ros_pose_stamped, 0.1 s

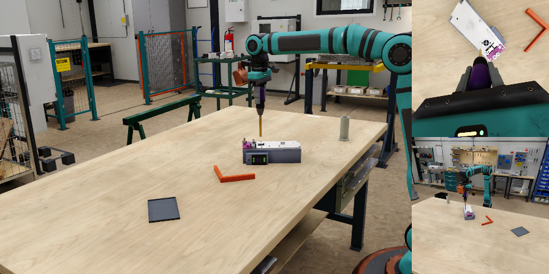R 716 -203 1009, -1 0 -100, 18 98 -1, 34. Base. Camera 190 1312 1361, 44 -85 -30, -89 -45 -5
pose: {position: {x: 0.7159, y: -0.2030, z: 1.0090}, orientation: {x: -0.092, y: -0.996, z: 0.003, w: 0.007}}
gripper: {position: 0.0344}
base: {forward: 0.0000, left: 0.0000, turn_left: 0.000}

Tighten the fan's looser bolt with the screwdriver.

pose: {position: {x: 0.7161, y: -0.2027, z: 1.0046}, orientation: {x: -0.092, y: -0.996, z: 0.002, w: 0.007}}
gripper: {position: 0.0012}
base: {forward: 0.0000, left: -0.0002, turn_left: 0.000}
